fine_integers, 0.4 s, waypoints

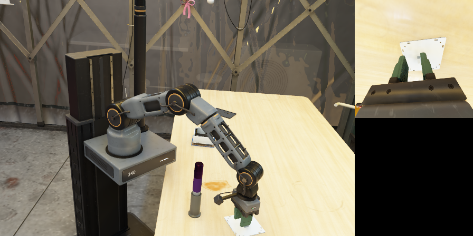R 607 125 816, 0 0 -100, -94 34 0, 30. Base. Camera 1108 -697 1613, -66 63 -41, 67 74 5
60655,12474,81591,18001,-25700,-32,3026,0,0,0

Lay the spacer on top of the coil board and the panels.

61704,16216,79317,17156,-26301,-81,3026,0,0,-2
